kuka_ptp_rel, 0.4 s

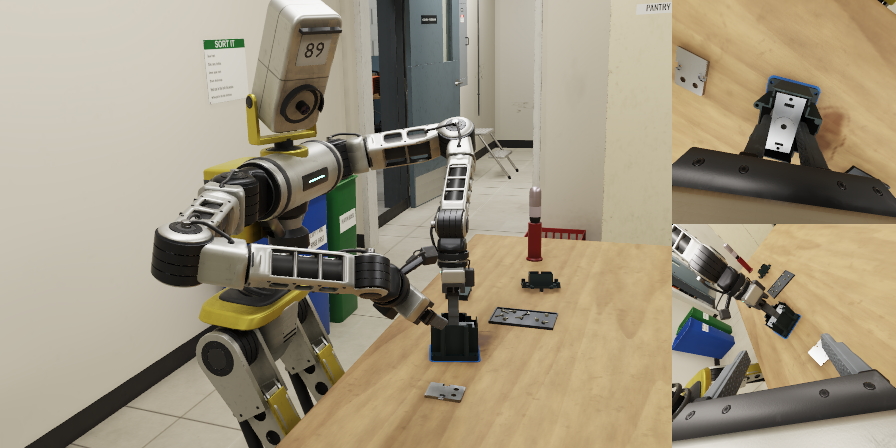R joints 83 76 -97 113 -40 47 -47, 394 -173 201, 9 84 -53, 84 -35 -42, 99. L joints 100 25 -123 109 -92 53 -80, 388 66 75, 4 -11 -99, -30 95 -12, 35. Torso joints 396. Base. Camera 789 -1313 667, -42 87 -25, 90 42 -6

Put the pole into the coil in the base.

L: PTP_REL {A1 -0.76, A2 -0.27, A3 -0.33, A4 -0.49, A5 -0.71, A6 -0.48, A7 0.18}
L: GRIP(22.7)
